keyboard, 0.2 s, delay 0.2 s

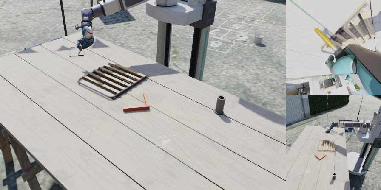R -362 685 1500, -44 16 -89, 62 76 -17, 0, tips 37 65 102, 20 31 74, 6 29 74, -8 26 69, -21 27 69. Base. Camera 853, 1 56 83, 100 -1 0

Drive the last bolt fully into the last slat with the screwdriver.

> d14 f5 s36 i2 q5 l5
